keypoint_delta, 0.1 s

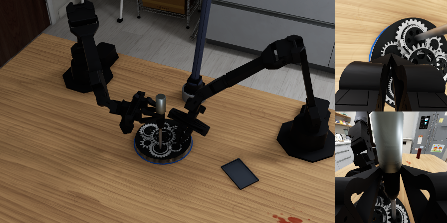R -37 1041 1112, 96 6 -26, -26 -6 -96, 29. L 23 1193 1120, -38 88 -28, -87 -23 44, 0. Camera 1231, -1 68 73, 100 1 0

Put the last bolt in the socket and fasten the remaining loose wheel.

R500500500498499490503501511 L500500500
